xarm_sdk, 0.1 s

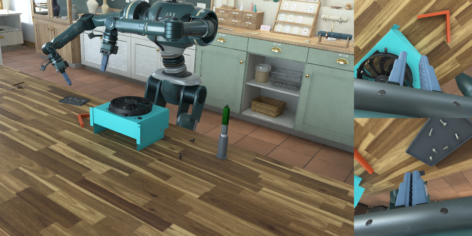R 362 -443 127, -23 43 -87, -50 -82 -27, 2. L 456 -64 302, 21 -12 -97, -80 -59 -10, 22. Base. Camera 1641 1207 770, -75 -53 -38, -59 80 5
right.set_servo_cartesian([362.3, -443.0, 127.4, -162.6, 23.9, -24.1])
right.set_gripper_position(14)
left.set_servo_cartesian([456.2, -64.1, 301.6, -174.0, -12.5, -55.1])
left.set_gripper_position(172)
base.move(0.0, 0.0, 0.0)

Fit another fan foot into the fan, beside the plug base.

right.set_servo_cartesian([381.8, -396.0, 143.7, -169.2, 35.0, -43.4])
right.set_gripper_position(0)
left.set_servo_cartesian([444.1, -84.0, 299.3, -172.5, -15.4, -58.0])
